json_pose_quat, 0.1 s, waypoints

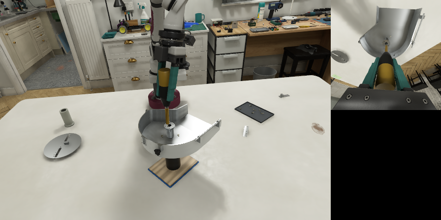R 453 26 306, 20 -20 -96, 76 65 2, 36. Camera 993 50 613, -83 -4 -56, 1 100 -9
{"arm": {"position": [0.453, 0.026, 0.306], "rotation": [0.133, 0.415, 0.899, -0.050], "gripper": 0.036}}

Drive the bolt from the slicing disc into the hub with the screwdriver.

{"arm": {"position": [0.452, 0.025, 0.293], "rotation": [0.126, 0.417, 0.898, -0.051], "gripper": 0.026}}
